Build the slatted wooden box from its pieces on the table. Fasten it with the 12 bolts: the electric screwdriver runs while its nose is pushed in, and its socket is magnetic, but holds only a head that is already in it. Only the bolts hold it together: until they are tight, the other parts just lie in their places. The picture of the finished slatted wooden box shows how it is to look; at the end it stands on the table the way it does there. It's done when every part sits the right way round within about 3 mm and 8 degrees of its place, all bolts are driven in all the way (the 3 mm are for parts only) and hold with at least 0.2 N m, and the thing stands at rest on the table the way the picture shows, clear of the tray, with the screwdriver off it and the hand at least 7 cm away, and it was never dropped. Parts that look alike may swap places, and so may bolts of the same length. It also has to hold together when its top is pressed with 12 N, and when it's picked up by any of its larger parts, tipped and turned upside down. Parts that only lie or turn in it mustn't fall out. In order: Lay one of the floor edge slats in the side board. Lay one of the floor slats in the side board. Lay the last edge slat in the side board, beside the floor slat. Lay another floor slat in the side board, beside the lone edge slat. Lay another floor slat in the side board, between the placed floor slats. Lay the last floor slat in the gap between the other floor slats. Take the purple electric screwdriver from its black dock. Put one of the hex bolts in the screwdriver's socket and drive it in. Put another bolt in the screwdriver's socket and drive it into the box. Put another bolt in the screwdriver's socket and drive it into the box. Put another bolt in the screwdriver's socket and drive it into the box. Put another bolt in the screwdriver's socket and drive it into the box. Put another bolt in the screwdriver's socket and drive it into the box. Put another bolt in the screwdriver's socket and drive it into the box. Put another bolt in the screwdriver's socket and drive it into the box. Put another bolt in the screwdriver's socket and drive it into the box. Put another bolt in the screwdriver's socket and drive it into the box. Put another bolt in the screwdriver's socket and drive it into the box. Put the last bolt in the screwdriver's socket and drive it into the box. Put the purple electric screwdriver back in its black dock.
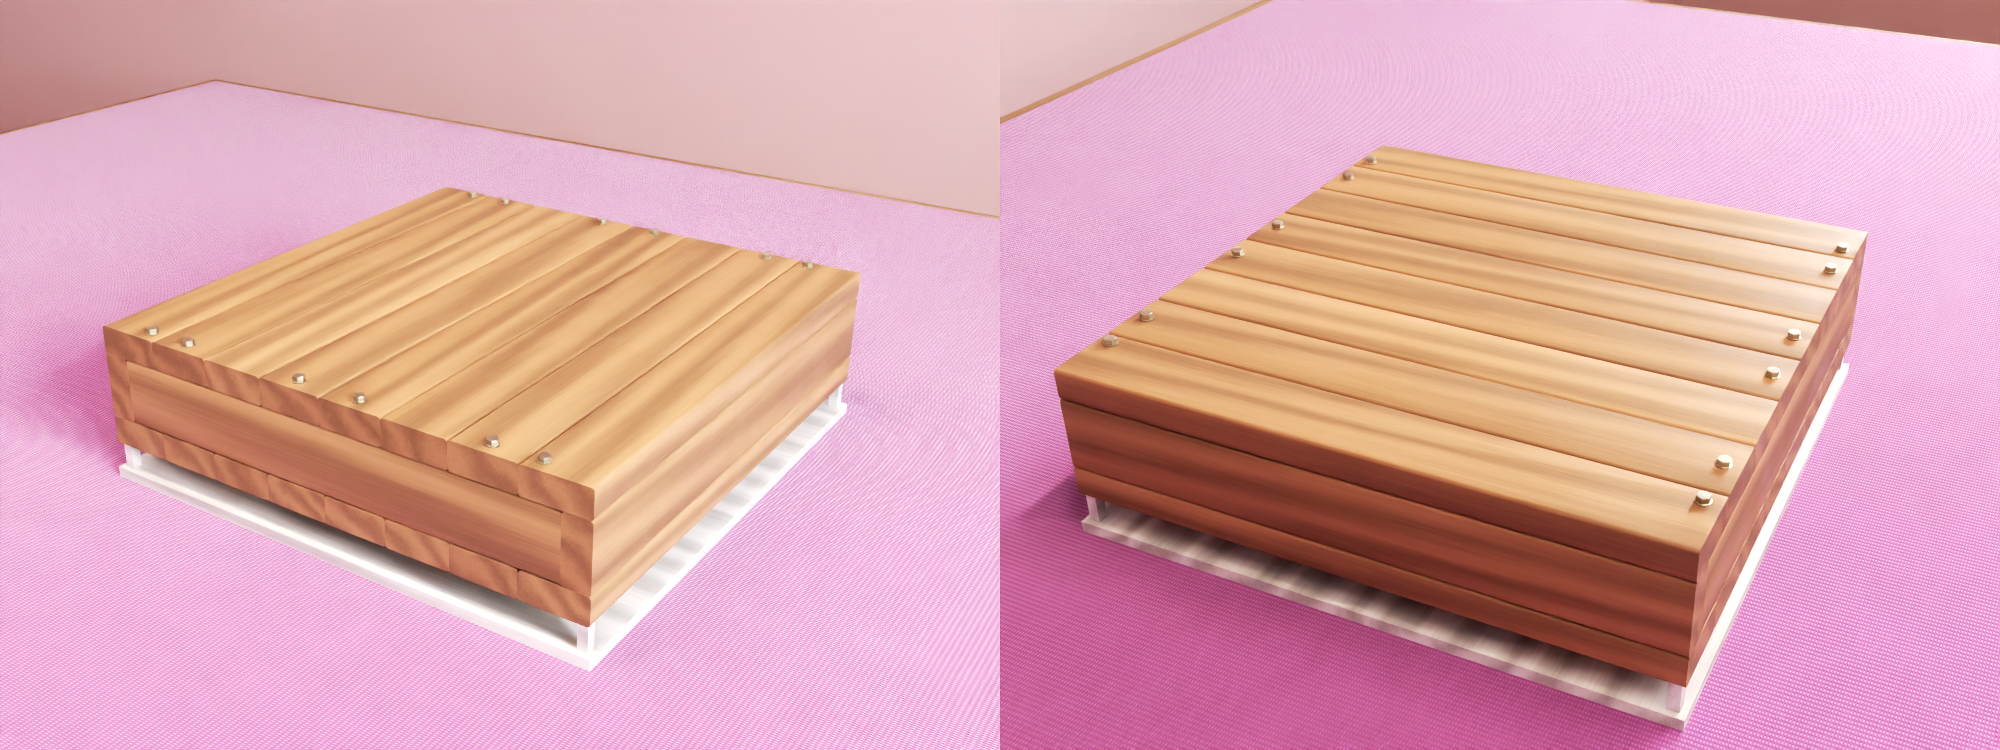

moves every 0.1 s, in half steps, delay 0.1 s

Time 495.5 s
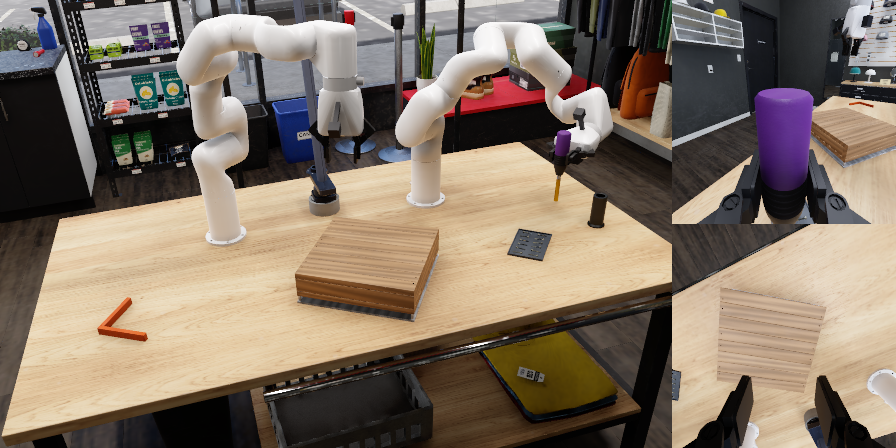C529 R496638581497600493401498517056e418595652 L642670636434500425425500566036e601609682

R540498537496540499500 L401492449500510500500
R529514526499526498500 L405492450500508500500
R514526512498514500496 L408492448500510498500
R503522503 L407494450500510498500
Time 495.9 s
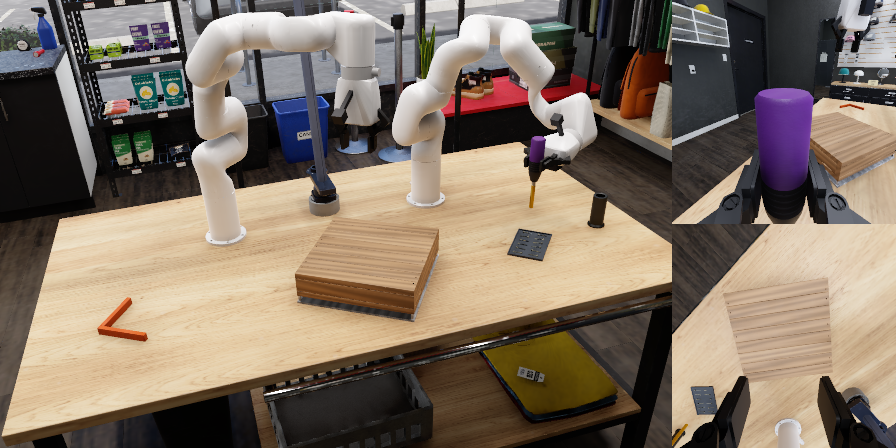C529 R506636591496600492413500548061e422597652 L620669625428500430430499572036e589601684

R501512502 L408492457500508500500
R498506500500500498507 L404494462500506500500
L404498464500508500500
R499500498500500500500 L404496464500508500500
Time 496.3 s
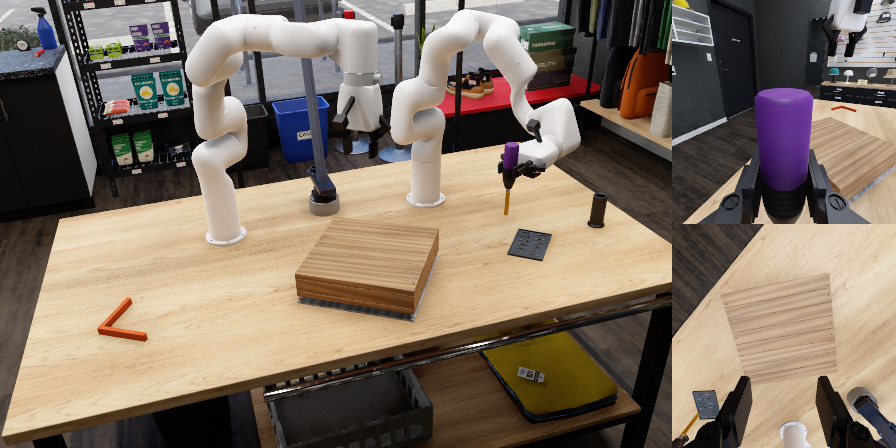C529 R507639591496600492414501551058e421596652 L600668615424500435435499576036e579597690

L399496465500508500500
L400494471500506498500
L395494476500508498500
L394492480500508500500
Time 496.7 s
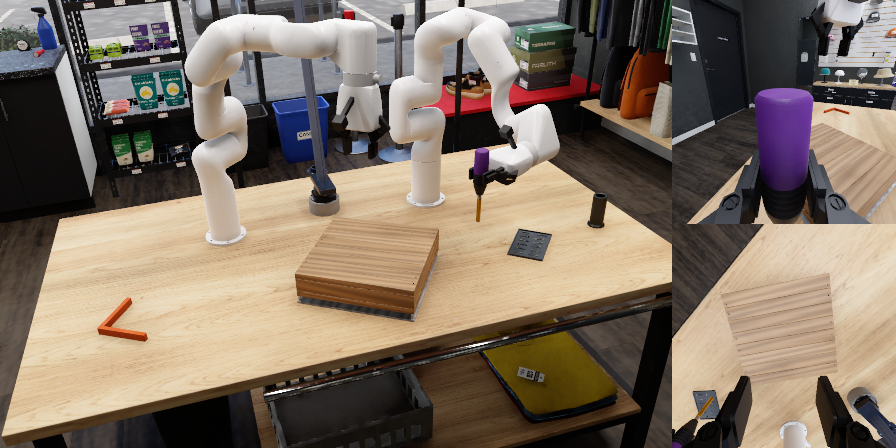C529 R506639591496600492414501551058e421596652 L579668608420500440440500580036e573594696

L397492483500508500500
L401490486500508500500
L395490482500508500500
L396494480500508500500
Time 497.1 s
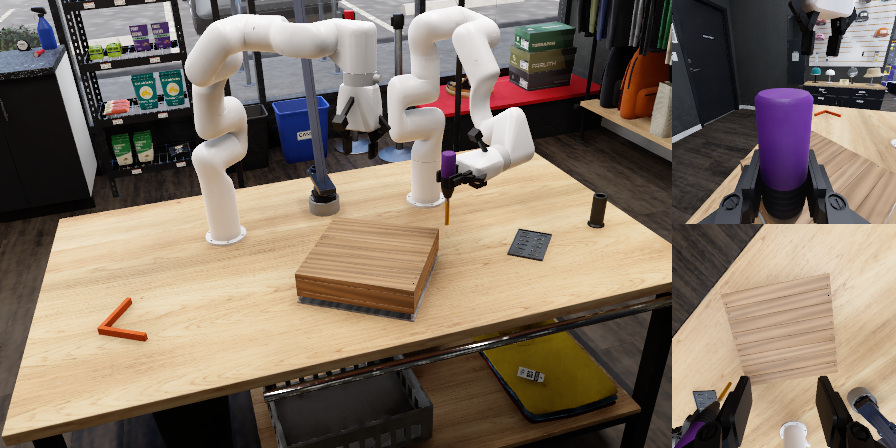C529 R506639591496600492414501551058e421596652 L558666604416500445445500584036e568593703

L404492480500508500500
L403490476500508500500
L410494474500506500500
L412496472500506500500
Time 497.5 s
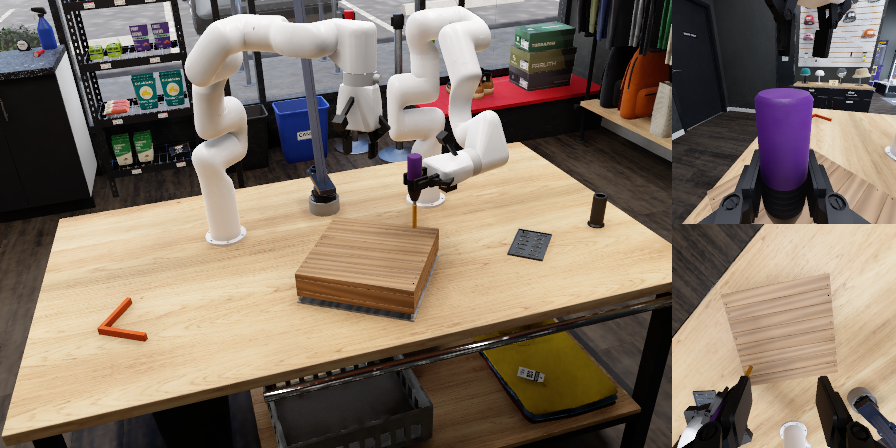C529 R506639591496600492414501551058e421596652 L536665600413501451451499587036e565593705

L411496470500506500500
L415496471498506500500
L420496474498506500500
L432496477500506500500
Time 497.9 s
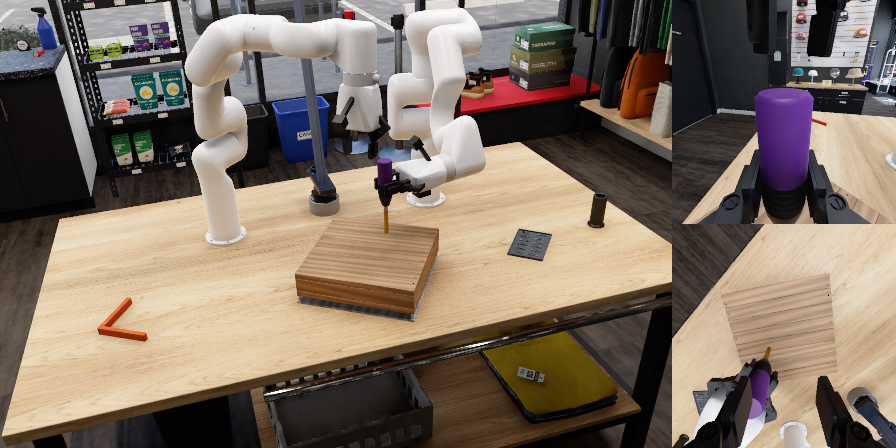C529 R506639591496600492414501551058e421596652 L518665595410501456456500590036e563593700

L449494481
L470496488
hold
hold
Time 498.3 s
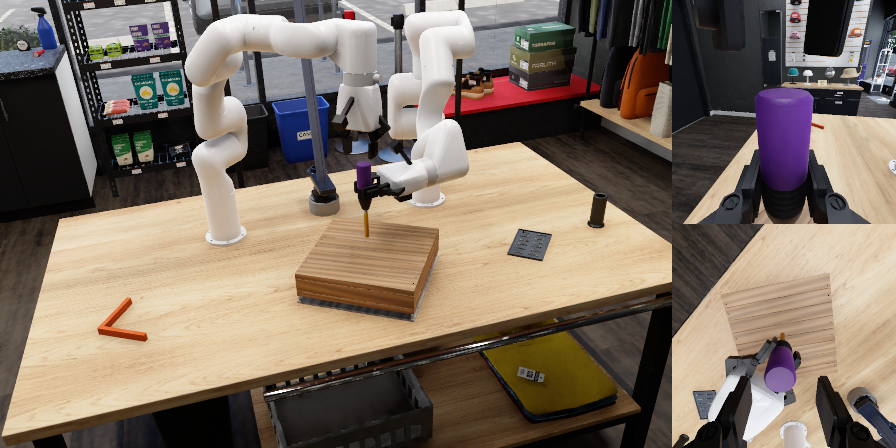C529 R506639591496600492414501551058e421596652 L507664591409501458458500591036e562593697

hold
hold
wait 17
R500502500
R502510500
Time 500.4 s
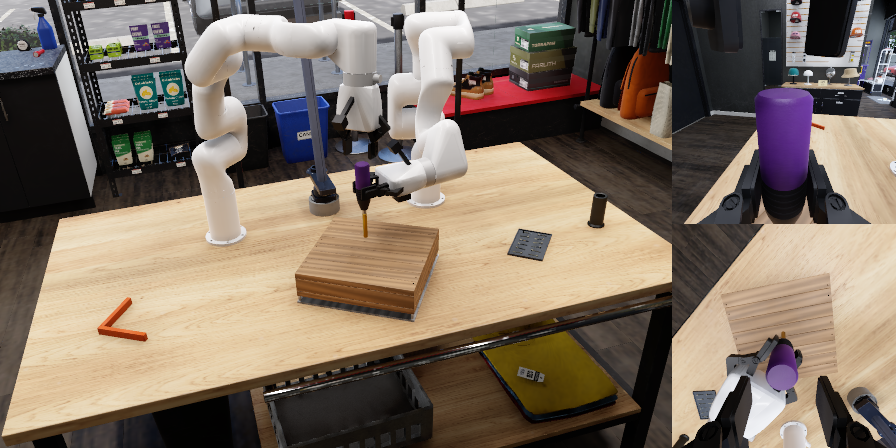C529 R506639591496600492414501551058e421596652 L506664591409501458458500591036e562593696

R502520500500500500503
R503528503
R503530503500500500495
R502532500
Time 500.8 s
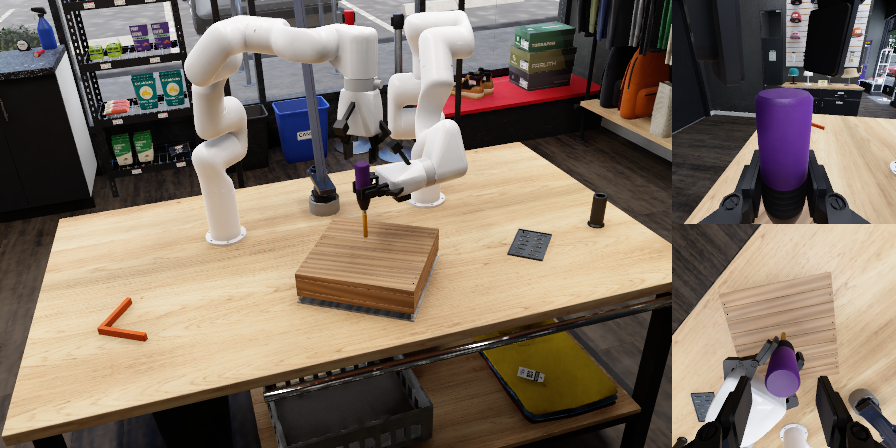C529 R507643591496600492414500551058e421596653 L506664591409501458458500591036e562593696

R500536500500500500489
R500536500
R501536502
R500534502
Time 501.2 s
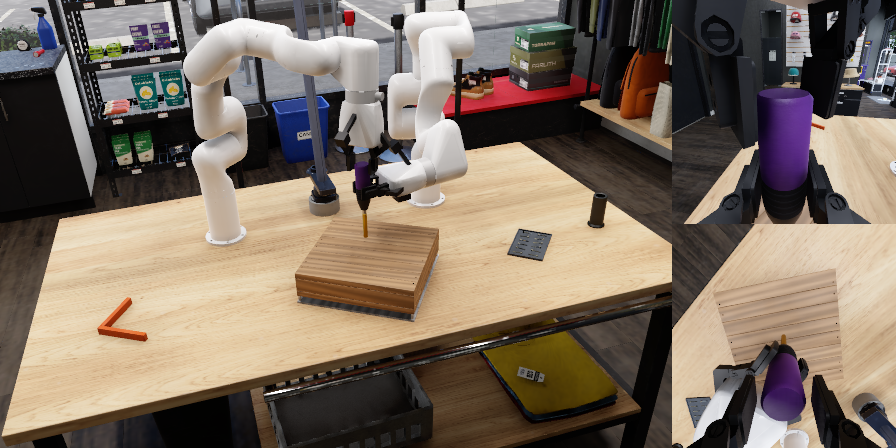C529 R507650591496600492414500551050e420596653 L506664591409501458458500591036e562593696

R500528502
R500514500
R500504500500500500503
R500500500500500500503
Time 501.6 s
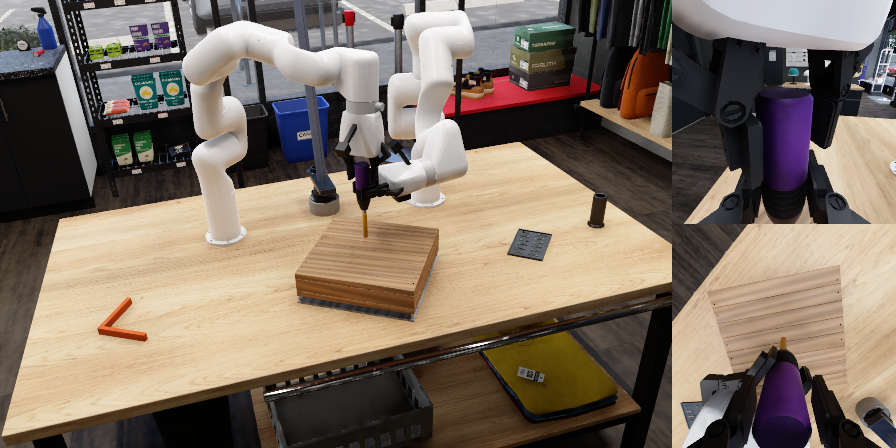C529 R507656592496600492414500551050e420596653 L506664591409501458458500591036e562593696

R500500500500500500460
R500500500500500500460
R500500500500500500460
R500500500500500500463 L500498498
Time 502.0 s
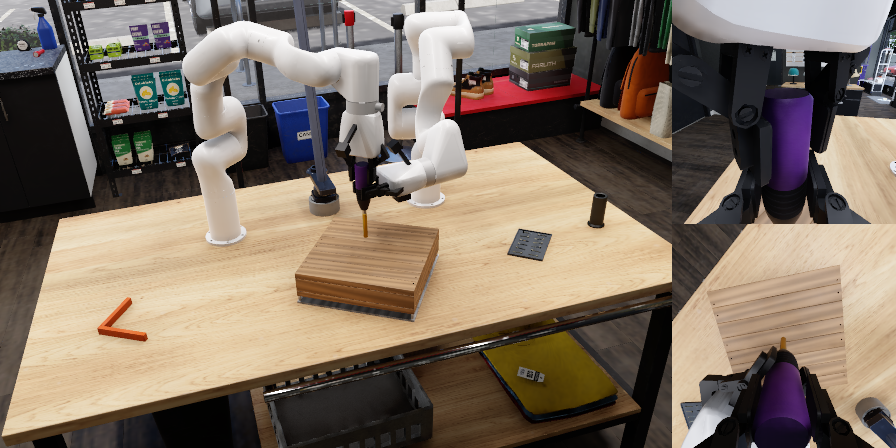C529 R507656592496600492414500551037e420596653 L506664591409501458458500591036e562593696

hold
hold
hold
hold
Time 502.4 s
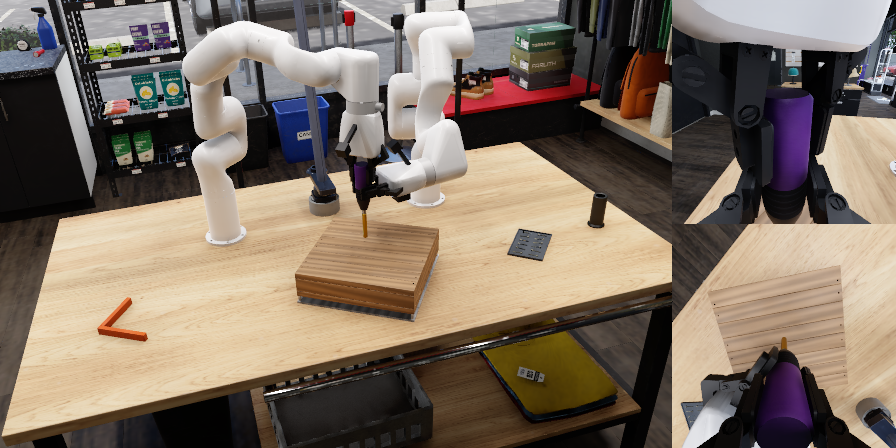C529 R507656592496600492414501551036e420596653 L506664591409501458458500591036e562593696

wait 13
L500500500500500500518
hold
hold
hold
hold
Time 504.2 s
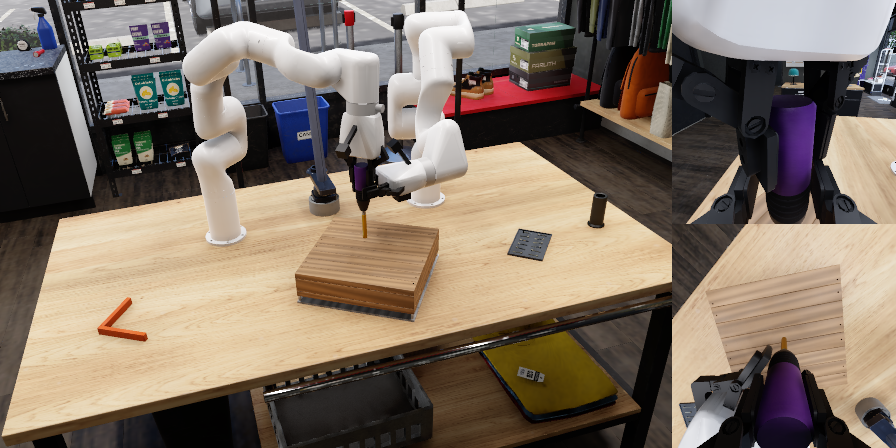C529 R507657592495600492414500551036e420596653 L506664591409501458458500591049e562593697

hold
L503502503
L515500508
L532500514
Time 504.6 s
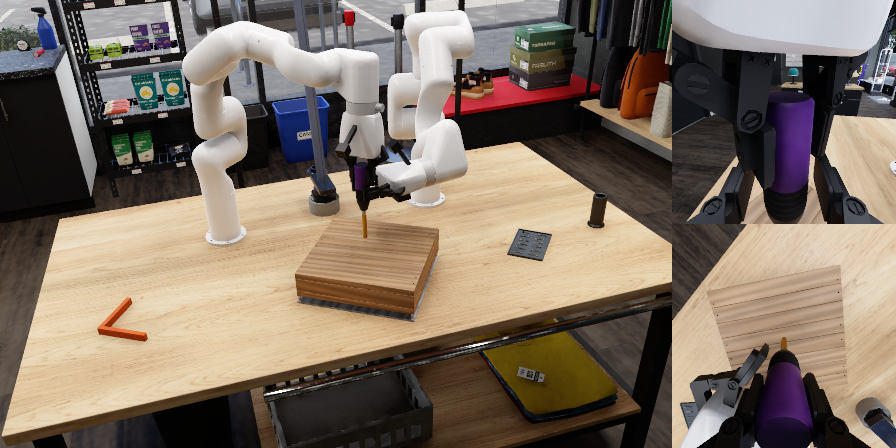C529 R507656592496600492414500551036e420596653 L506664591409501458458500591054e562593697

L554500524
L573502530500502498496
L588508528498502485500
L590522526495502470490
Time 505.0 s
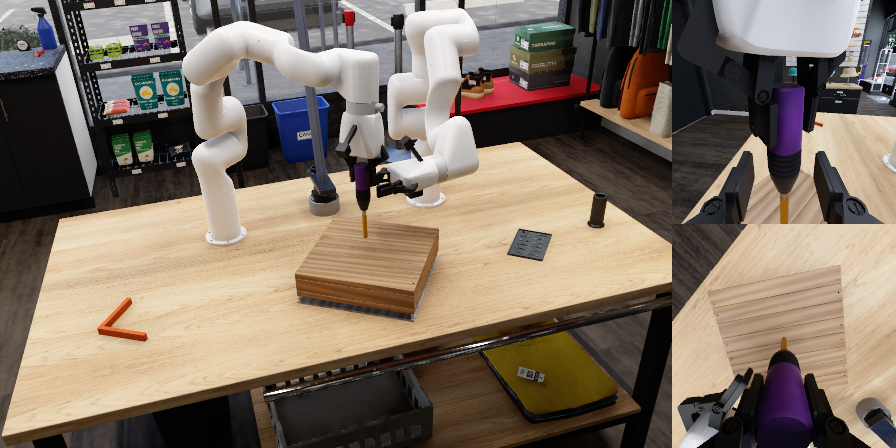C529 R507656592496600492414500551036e420595653 L514664595409501458458500591054e563593701

L592536521494502457500
L594550519493504447491
L596554520493506443500
L600556521494506441494
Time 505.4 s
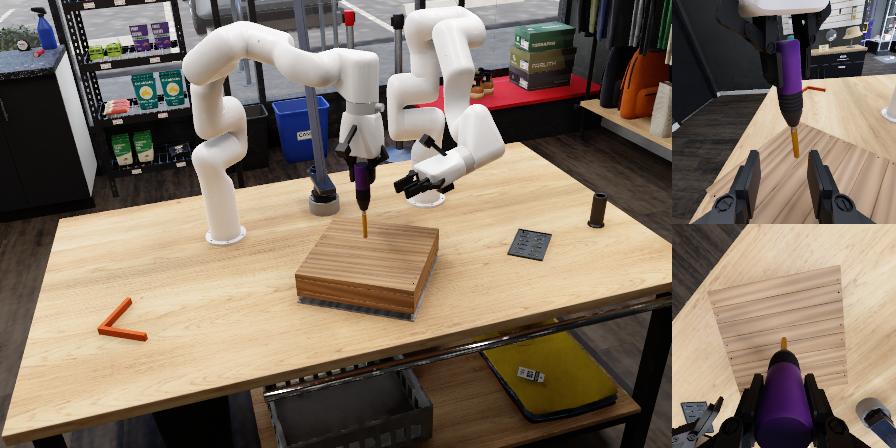C529 R507656592496600492414500551036e420596653 L533670600411520458460512591043e564593707

L597552518494510441500
L596552513496512441494
L598550512496514441500
L599552514498514442494
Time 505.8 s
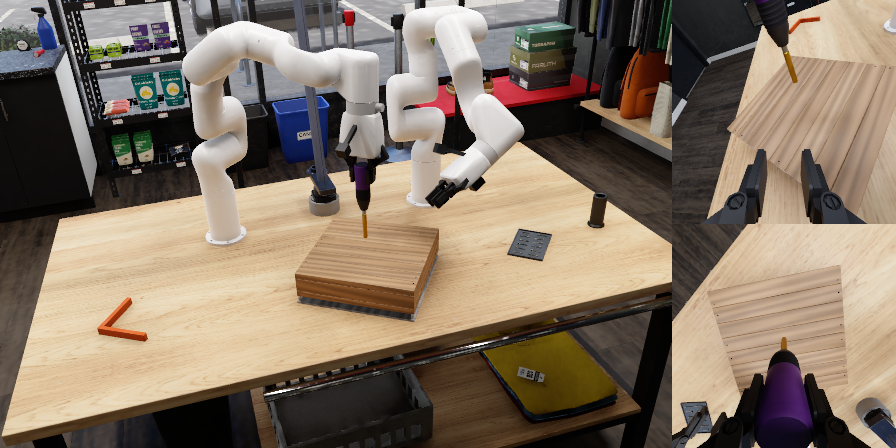C529 R507656592496600492414500551036e420596653 L556682604426555462476532592027e564593711

L599544516500516442500
L599538518502518443494
L599530518504520443500
L598526520506520444495
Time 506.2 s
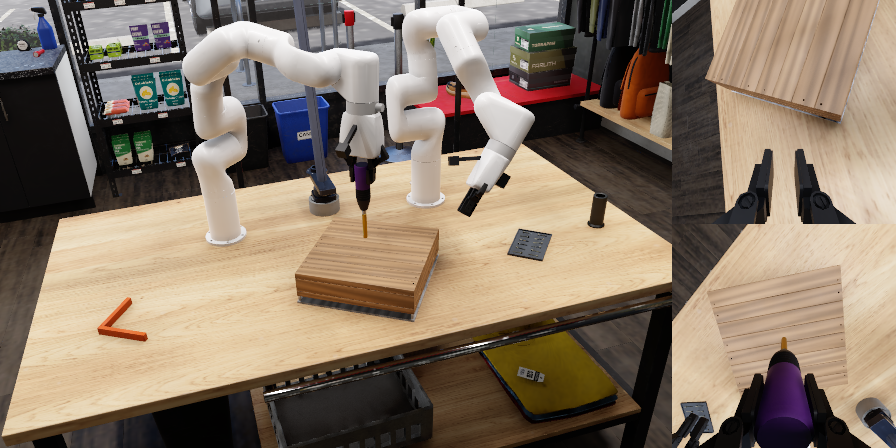C529 R507656592496600492414500551036e420596653 L574691607446578467498538593019e563593710

L600524522508522444500
L599526526510522445500
L592540529511522447500
L587556532512522450500
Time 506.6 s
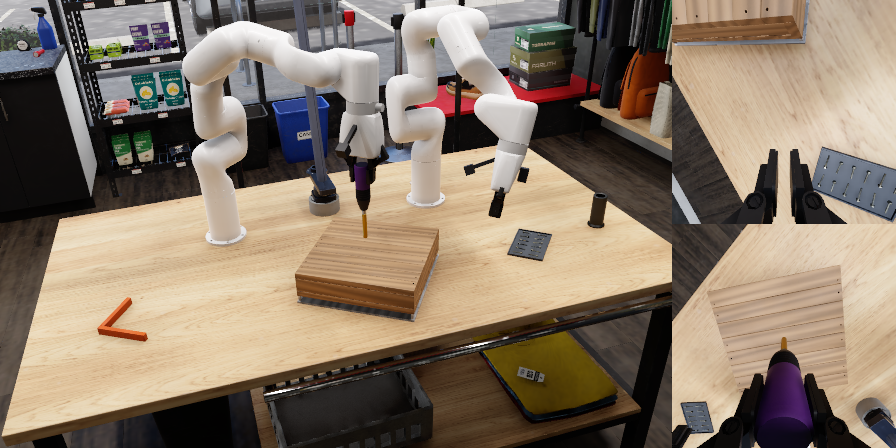C529 R507656592496600492414500551036e420596653 L597697613479595478528528592010e563593709

L582570535514522452500
L573570528513520456503
L553574519510516467503
L535572509505510479503
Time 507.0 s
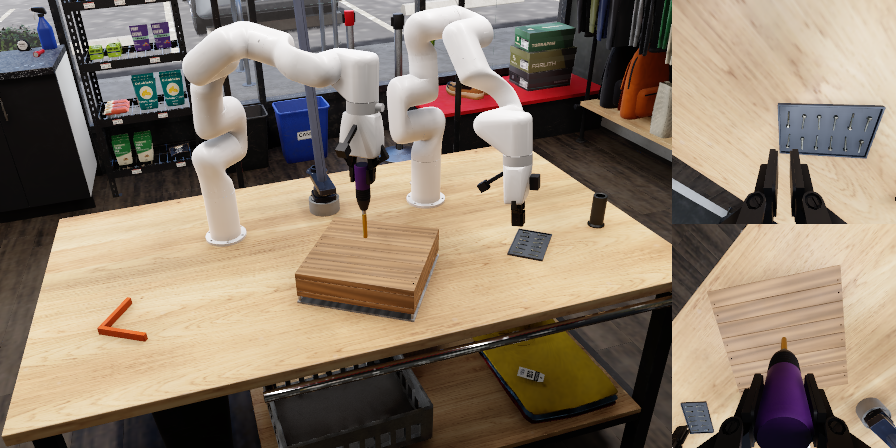C529 R507656592496600492414500551036e419595653 L614709619509599487548507587010e565593703

L517560504502504490495
L506540501501502496500
L501522502
hold
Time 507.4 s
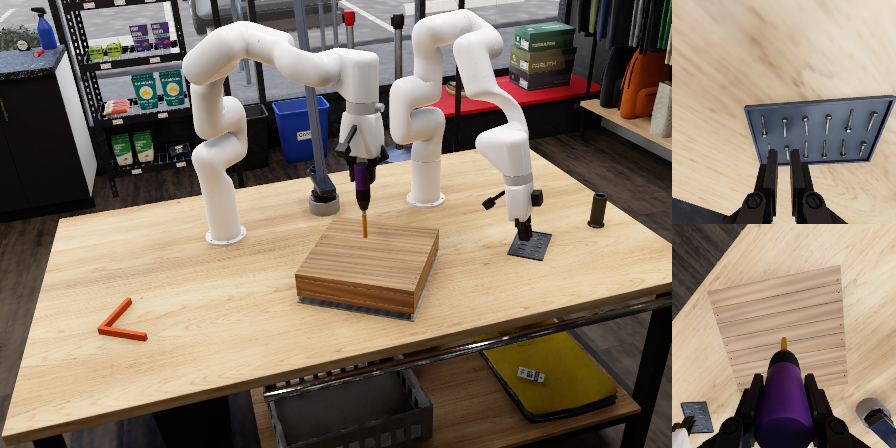C529 R507656592496600492414500551036e419595653 L619721621517598489552500585011e570594693

hold
hold
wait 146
L500506500
L500510500500498500500
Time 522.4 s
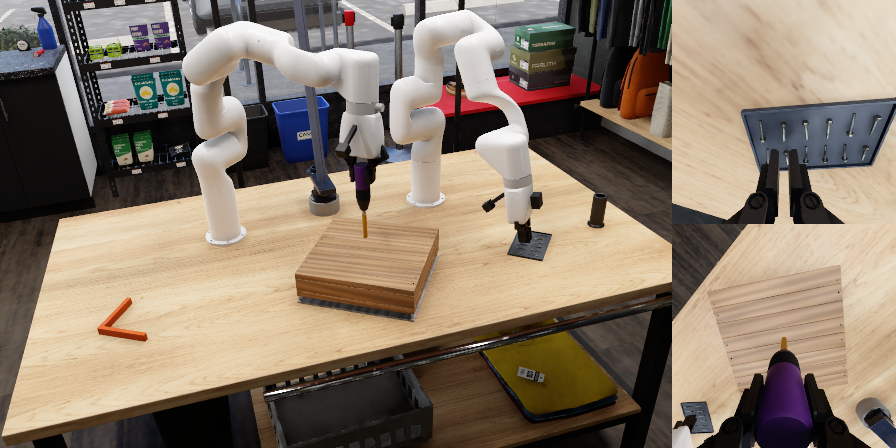C529 R507656592496600492414500551036e420596653 L619722621518598489553500585008e571594692

L500514500
L500514500
L500514502
L500512502498498500500
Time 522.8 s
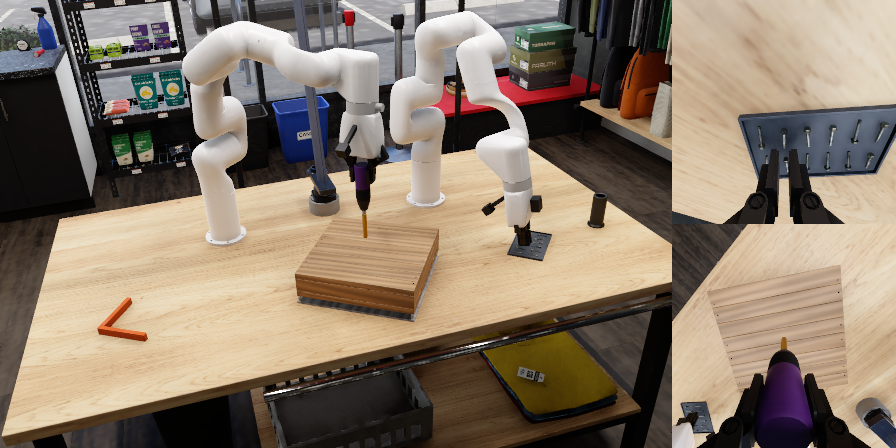C529 R507656592496600492414500551036e420596653 L619725621518598490552500586008e572595690

L500510500
L498512501
L498508500
L498508500
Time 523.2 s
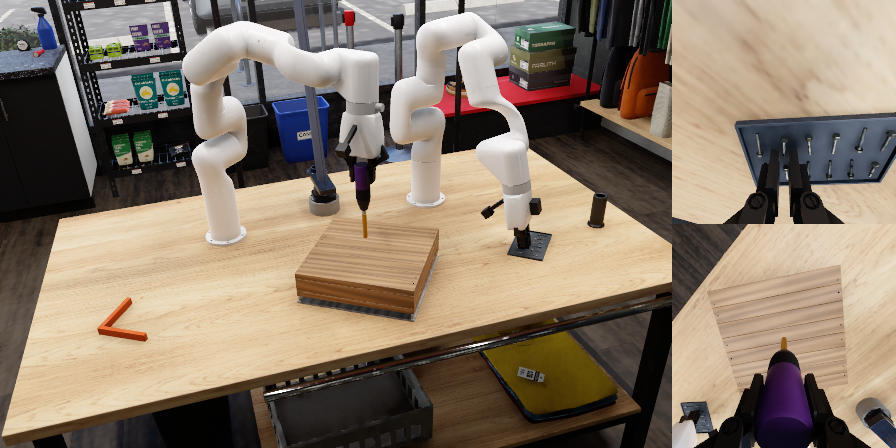C529 R507656592496600492414500551036e420596653 L619728621518598489551500586008e573596688

L500508498
L500508498
hold
L500504500
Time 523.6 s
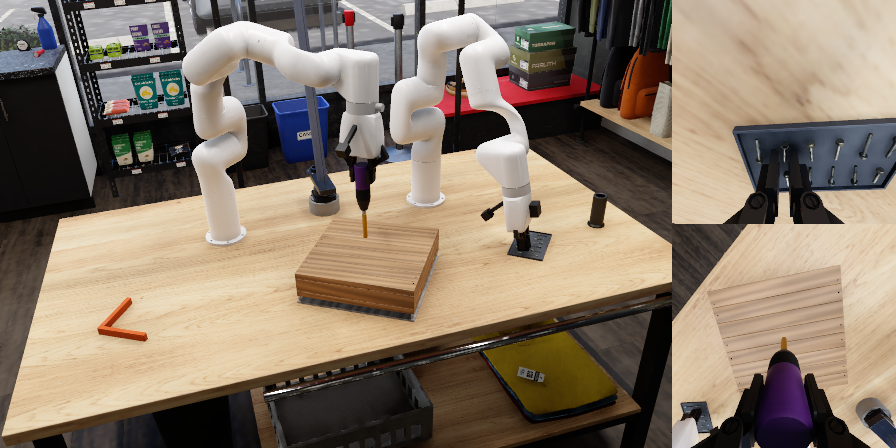C529 R507656592496600492414500551036e420596653 L619729621518598489551500586008e573596686

L500506502
R500500500 L500500500
hold
L500500500
hold
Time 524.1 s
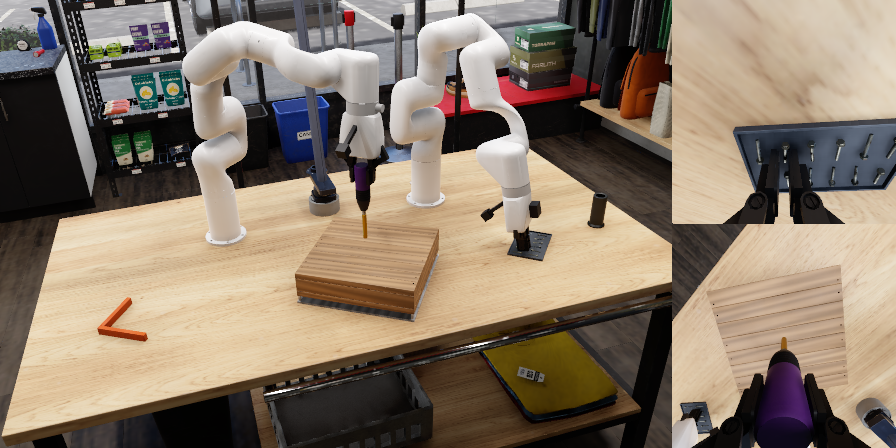C529 R507656592496600492414500551036e420596653 L619729621518598489551500586008e573596686

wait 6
L500500500500500500492
hold
L500500502
hold
hold
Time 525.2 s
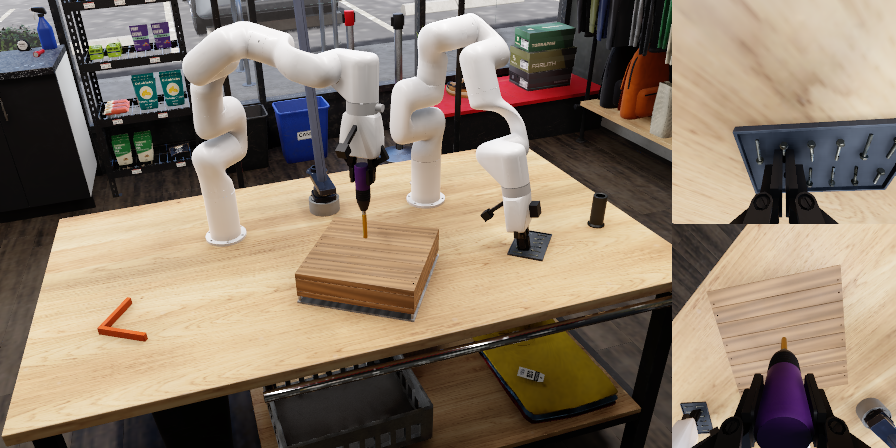C529 R507656592496600492414500551036e420595653 L619729621518598489551500586002e573596686

hold
hold
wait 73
R500498498500496498500 L500490500
R500496498500490498500 L500476500
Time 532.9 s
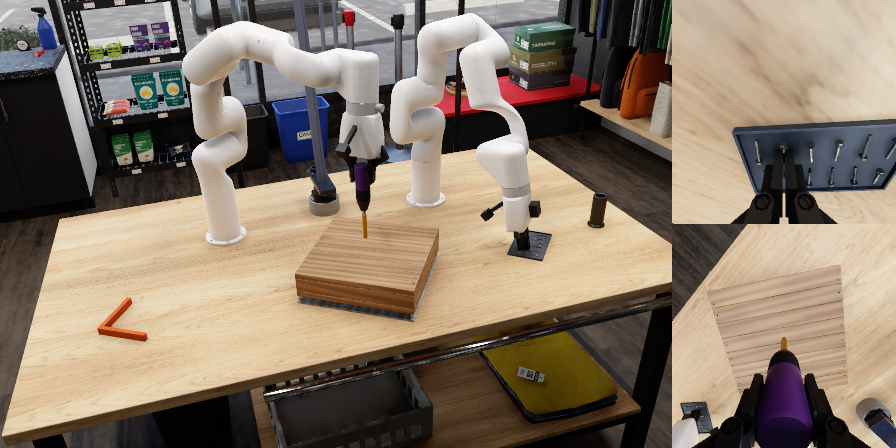C529 R507656592496600492414500551036e420596653 L618729621518598489551500586002e573596686

R501494496501480496500 L493454496501498502500
R505490495502470492500 L481438493500496508500
R506490493500462490500 L466424488498492516500
R504490493499456487500 L448418485499488522500
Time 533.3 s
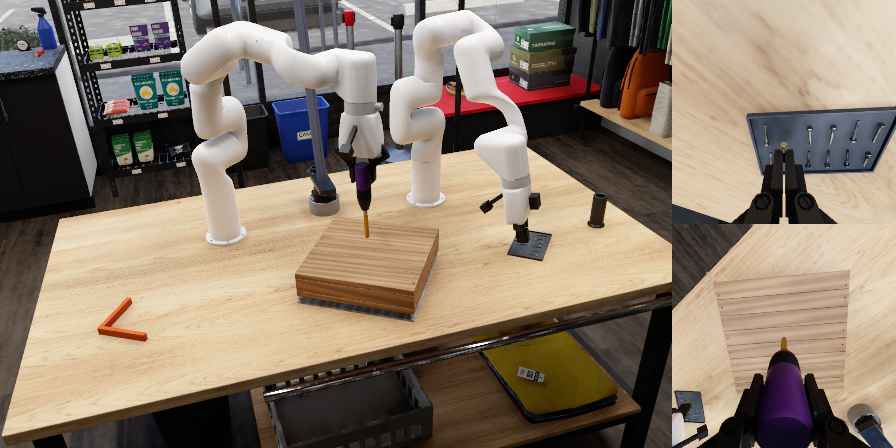C529 R508656591500600492408503538036e418595654 L617721620516598489550501587002e570594694

R504490493499454487500 L433414477499486529500
R506492491499454487500 L426418476501486531500
R508490492497452487500 L417430469499484537500
R506492491495450486500 L406446462500482541500
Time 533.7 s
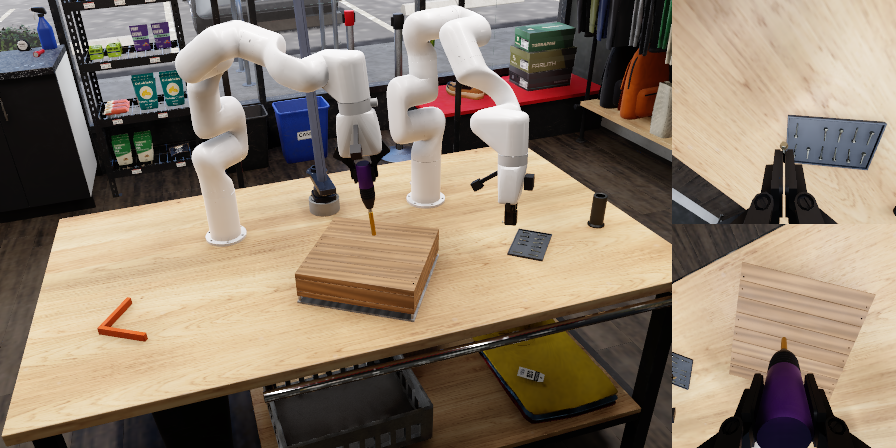C529 R509654589511599493401511507036e415594655 L605704617499599488540511591002e563592705

R506492491493452486500 L398466461504480544500
R506492491491452485500 L393476459505478547500
R506492493491458485500 L389488458507480547500
R504492493493464488500 L390494454506480549500
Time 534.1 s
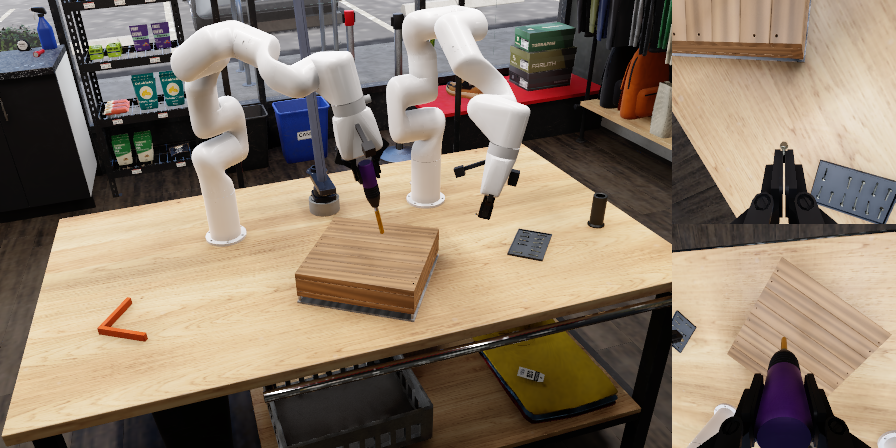C529 R510653588522597495406520471036e412594657 L584695609473595488522519596002e563592705

R503492497494472492500 L392500455509480548500
R503496497495480495500 L391502459511480548500
L390504461511480548500
R500498500 L393510459511482546500
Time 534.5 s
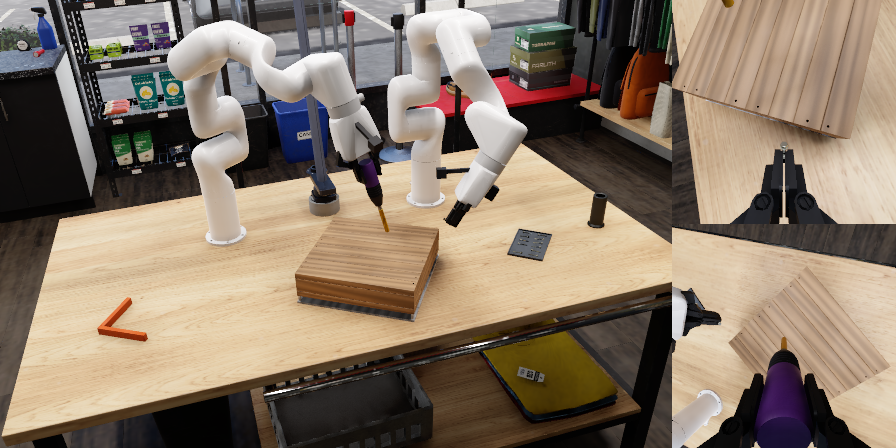C529 R511652587530595496416524451036e411593658 L561695600444582488502516599002e565593696

R500496500500500498500 L398512462514484545500
L398512464514486545500
L415512471512488536500
L431514479507492522500
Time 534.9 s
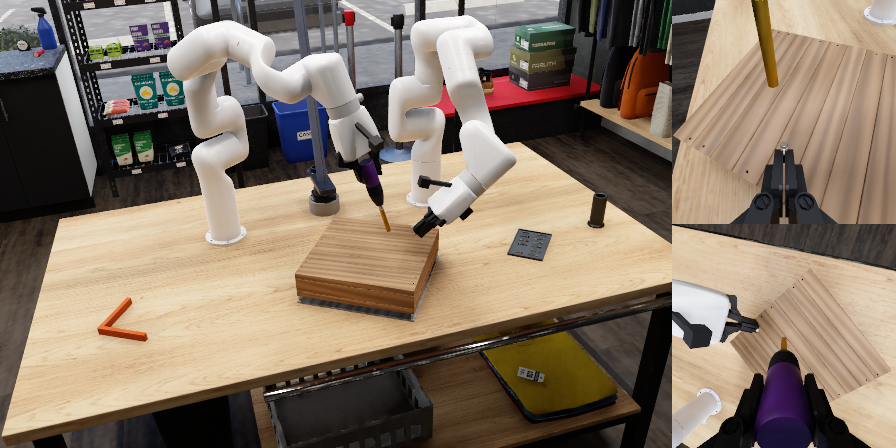C529 R511652587531595496417525450036e411593658 L540696592423562487487505599002e566596684

L448512485503496511500
L459514490
L479510495
L490504500500498500500
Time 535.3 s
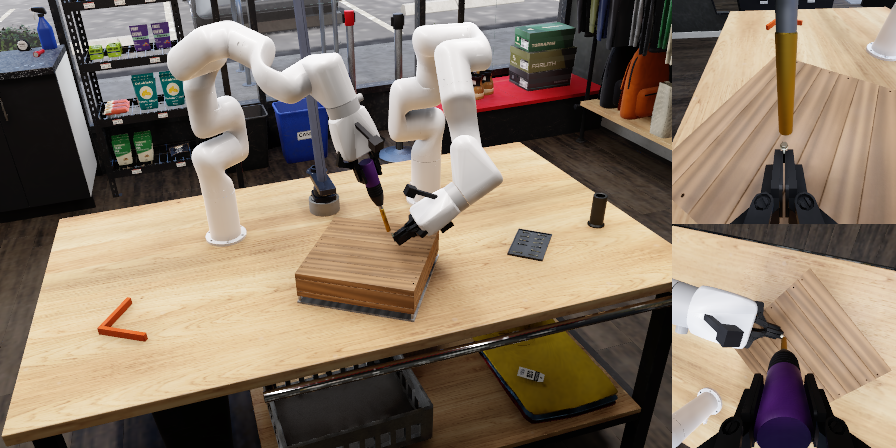C529 R511652587531595496417525450036e411593658 L528699589417554487484500599002e566598678

hold
L500500500
hold
hold
hold
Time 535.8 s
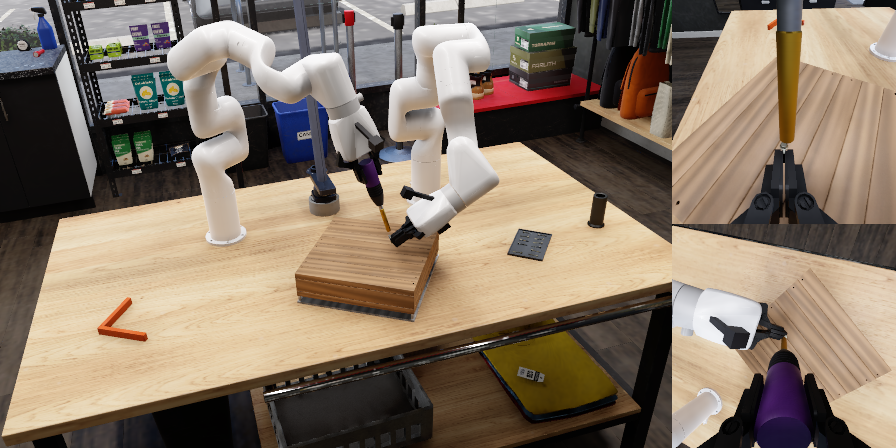C529 R511652587531595496417525450036e411593658 L527699589417554486483500599002e565598678

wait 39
L500498500
L500492502
L501486504
L501486502
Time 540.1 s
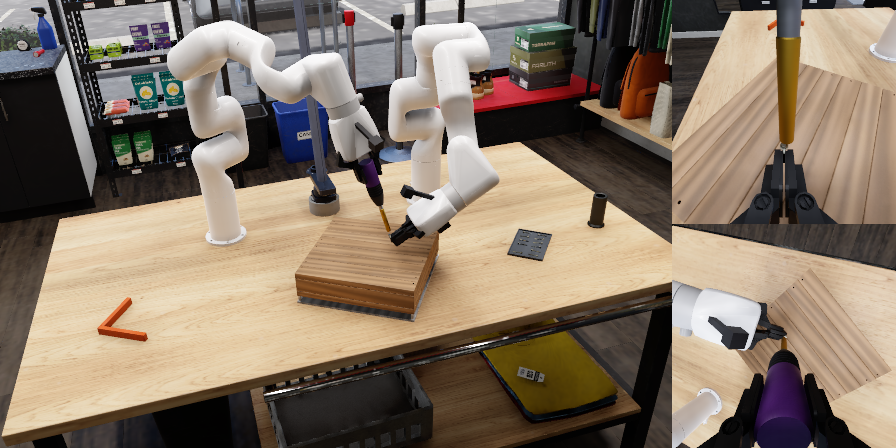C529 R511652587531595496417525450036e411593658 L527698589417554486483500599002e565598678

L500492502
L498494500
hold
hold
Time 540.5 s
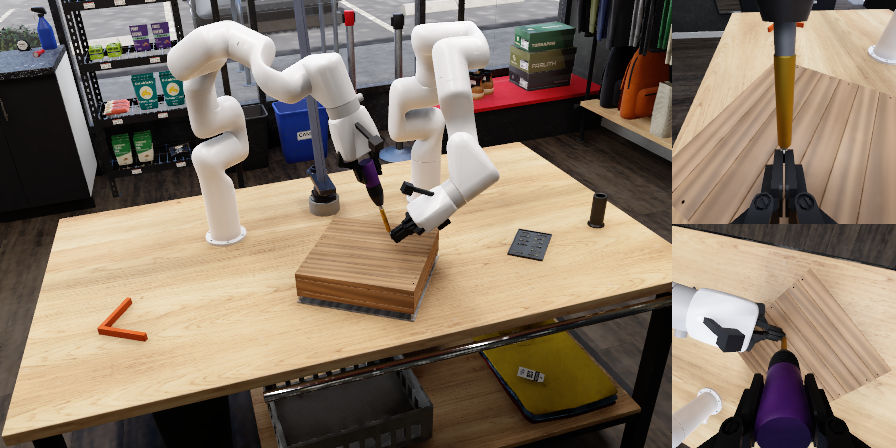C529 R511652587531595496417525450036e411593658 L527696589417554486483500599002e565597680

hold
L498498500
hold
L498498501
L500498502
hold
